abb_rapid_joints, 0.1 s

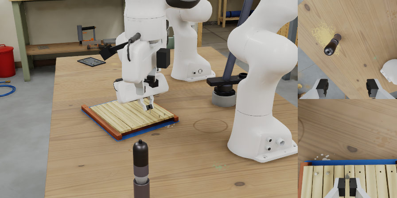R joints 37 29 21 126 66 19 -117, 353 136 80, -20 51 -84, 94 35 -1, 6. L joints -7 -23 -17 142 -8 61 -50, 438 542 330, 0 0 -100, -50 -86 0, 60. Camera 587 1299 625, -18 -90 -40, -98 21 -2
T_ROB_R: MoveAbsJ [37.3,28.7,21.5,125.7,65.5,18.8,-116.7], vmax, fine, tool0;
T_ROB_R: g_MoveTo 6.1;
T_ROB_L: MoveAbsJ [-7.4,-23.1,-17.2,141.9,-7.5,60.6,-49.6], vmax, fine, tool0;
T_ROB_L: g_MoveTo 59.6;

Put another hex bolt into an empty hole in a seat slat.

T_ROB_R: MoveAbsJ [36.5,30.2,22.1,124.9,66.7,18.4,-119.4], vmax, fine, tool0;
T_ROB_R: g_MoveTo 0.1;
T_ROB_L: MoveAbsJ [-7.4,-23.1,-17.3,141.9,-7.5,60.6,-49.6], vmax, fine, tool0;
